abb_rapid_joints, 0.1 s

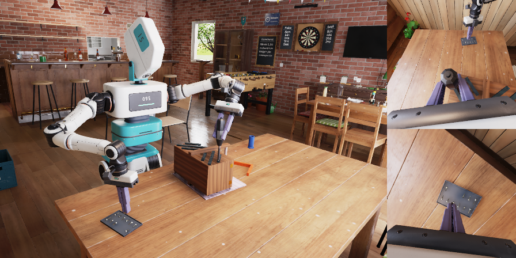R joints 65 53 -68 85 -101 85 91, 521 -325 824, 6 10 -99, -88 -47 -10, 2. L joints 115 35 -110 72 -45 66 133, 592 114 1069, 15 -55 -82, -96 -26 0, 34. Torso joints 339. Base. Camera 1385 -744 1457, -72 63 -30, 65 76 4
T_ROB_R: MoveAbsJ [65.1,53.4,-68.3,85.1,-101.2,84.6,90.5], vmax, fine, tool0;
T_ROB_R: g_MoveTo 1.6;
T_ROB_L: MoveAbsJ [114.8,35.0,-110.4,71.6,-44.8,66.0,133.5], vmax, fine, tool0;
T_ROB_L: g_MoveTo 34.2;
Set_torso [339.4];
Set_base [0.0,0.0,0.0];

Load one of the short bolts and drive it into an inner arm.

T_ROB_R: MoveAbsJ [64.1,54.8,-66.7,88.3,-98.8,82.1,84.2], vmax, fine, tool0;
T_ROB_R: g_MoveTo 0.0;
T_ROB_L: MoveAbsJ [114.4,35.1,-110.5,71.8,-45.0,65.5,133.3], vmax, fine, tool0;
T_ROB_L: g_MoveTo 24.3;
